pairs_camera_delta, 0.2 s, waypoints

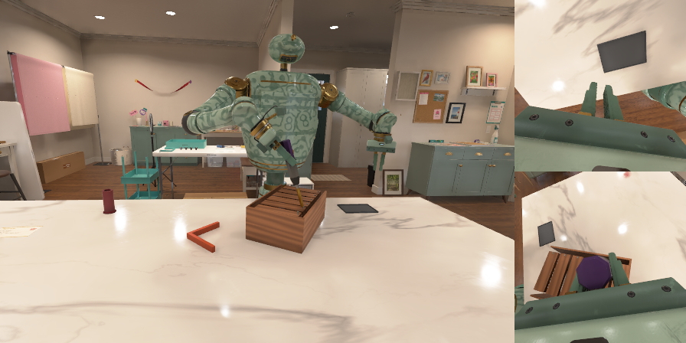R 108 -35 808, 71 70 11, -7 22 -97, 30. L 532 -16 1142, -3 97 23, -93 -11 36, 13. Base. Camera 417, 2 -97 -23

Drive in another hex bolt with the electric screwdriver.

R: position x=+3 y=+0 z=+1 grip=-30 | L: position x=+0 y=+0 z=+0 | base forward=+0 left=+0 turn_left=+0.0
